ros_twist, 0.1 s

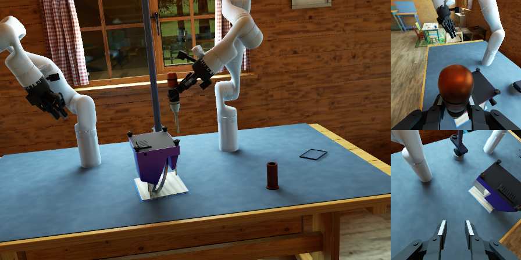R 420 -342 331, -34 35 -88, 54 84 12, 33. L 502 78 380, -20 -79 -58, -97 24 1, 35. Camera 1786 22 599, -96 8 -27, 11 99 -8

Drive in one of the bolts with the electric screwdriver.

right_twist: {linear: {x: 0.000, y: 0.000, z: 0.000}, angular: {x: 0.00, y: 0.00, z: 0.00}}
right_gripper: {position: 0.033}
left_twist: {linear: {x: -0.009, y: -0.009, z: -0.025}, angular: {x: 0.00, y: 0.01, z: -0.03}}
left_gripper: {position: 0.001}
